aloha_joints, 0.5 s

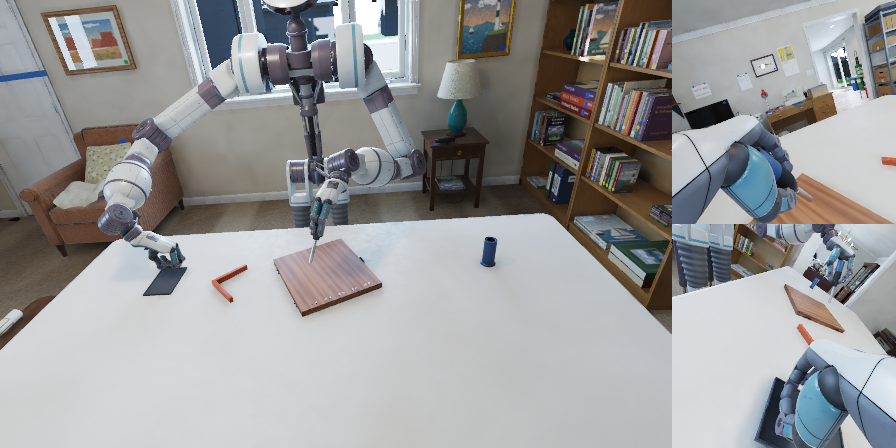R joints 20 64 -31 83 105 -68 -94, 487 -499 17, 1 1 -100, 6 100 1, 0, tips 24 50 133, 28 66 135, 9 54 85. L joints 7 26 -28 130 -2 -57 45, 540 57 179, 36 -29 -89, -92 2 -39, 22, tips 22 -36 153, 33 -79 154, 9 -78 154. Torso joints 562. Base. Camera 1546 199 760, -87 -7 -49, -4 100 -9
[0.123, 0.460, -0.484, 2.267, -0.031, -1.000, 0.778, 0.18, 0.022, -0.036, 0.153, 0.033, -0.079, 0.154, 0.009, -0.078, 0.154, 0.352, 1.115, -0.543, 1.443, 1.838, -1.190, -1.644, 0.00, 0.024, 0.050, 0.133, 0.028, 0.066, 0.135, 0.009, 0.054, 0.085, 0.562, 0.000, 0.000, 0.000]

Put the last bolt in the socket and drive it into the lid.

[0.123, 0.460, -0.484, 2.268, -0.030, -1.001, 0.778, 0.06, 0.023, -0.067, 0.141, 0.031, -0.062, 0.149, 0.009, -0.063, 0.147, 0.361, 1.113, -0.545, 1.437, 1.837, -1.202, -1.650, 0.00, 0.024, 0.052, 0.132, 0.028, 0.063, 0.133, 0.008, 0.054, 0.085, 0.562, 0.000, 0.000, 0.000]
